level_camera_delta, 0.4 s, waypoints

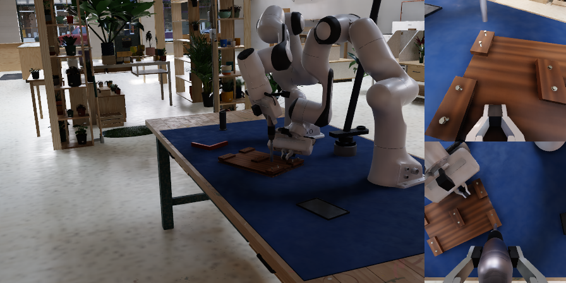R 217 380 1703, 35 93 12, 32 0 -95, 34. L 296 580 1853, -46 58 -67, -82 0 57, 0. Camera 610, -1 26 97, 100 3 0

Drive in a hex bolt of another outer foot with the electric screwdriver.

R501499498500500500466 L501504499500500500501
